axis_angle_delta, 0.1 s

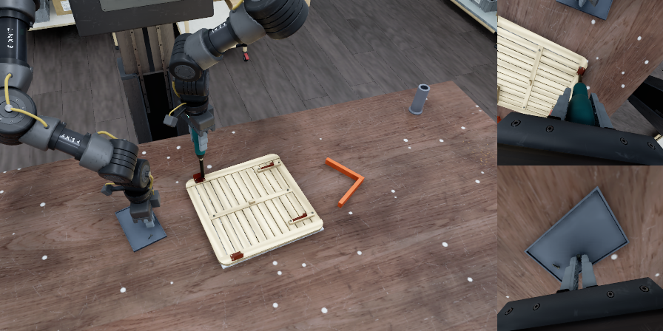R 452 -119 16, 1 5 -100, -98 21 0, 8. L 348 60 173, 0 0 -100, -96 -29 0, 34. Base. Camera 1189 -86 1007, -63 22 -74, 32 95 1

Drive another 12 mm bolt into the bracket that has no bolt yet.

right position: 0.0 0.1 -0.1; rotation: 0.87 0.33 0.36 0.1; gripper: 0.9
left position: 0.0 0.0 -0.1; rotation: 0.44 0.88 -0.20 0.3; gripper: 0.0
base: 0.0 0.0 0.0
